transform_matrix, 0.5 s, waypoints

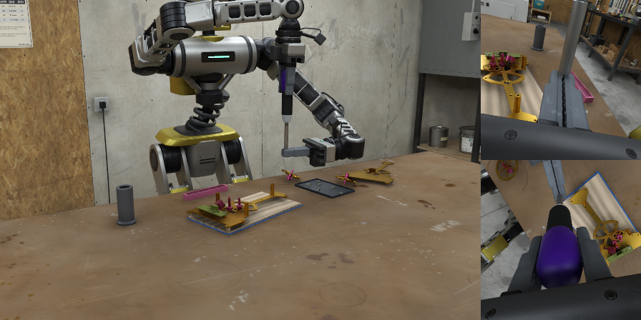R 457 30 296, -3 -2 -100, 98 -17 -3, 34. L 454 39 121, -17 -99 0, -99 17 0, 1. Base. Camera 1568 -702 450, -85 46 -25, 47 88 -1
right matrix: 0.173 0.984 -0.034 0.457 0.984 -0.174 -0.022 0.030 -0.028 -0.029 -0.999 0.296; gripper: 0.034
left matrix: -0.002 -0.985 -0.170 0.454 0.001 0.170 -0.985 0.039 1.000 -0.003 0.001 0.121; gripper: 0.001
base: 0.000 0.000 0.000

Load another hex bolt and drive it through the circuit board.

right matrix: 0.173 0.984 -0.031 0.458 0.985 -0.174 -0.018 0.030 -0.023 -0.027 -0.999 0.301; gripper: 0.000
left matrix: -0.003 -0.985 -0.171 0.454 -0.001 0.171 -0.985 0.038 1.000 -0.002 -0.001 0.120; gripper: 0.000
